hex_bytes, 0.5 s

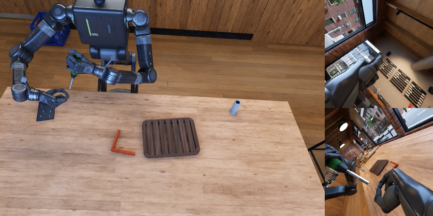R -445 913 777, 74 22 63, 63 10 -77, 0, tips 18 41 106, 19 53 107, 7 45 63, -10 43 56, -22 42 51. L -400 702 850, -75 -26 61, 48 42 77, 0, tips 66 -94 79, 22 -42 76, 5 -40 75, -11 -37 73, -29 -47 77. Base. Camera 1881, 4 79 61, 100 -6 0

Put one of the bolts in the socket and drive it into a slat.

85B81B82D800800800FFF800800800800800800800800800800800800800800800800800800800800800FFF800800800800800800800800800800800800800800800800800800
